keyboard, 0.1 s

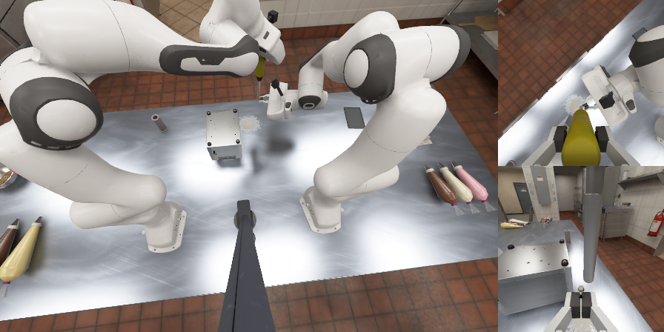R 60 686 628, -98 15 14, 14 0 99, 2. L 46 468 640, 30 88 37, 78 0 -63, 32. Camera 889, 0 92 39, 100 0 0

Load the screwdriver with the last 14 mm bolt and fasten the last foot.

R> x2 L> x32
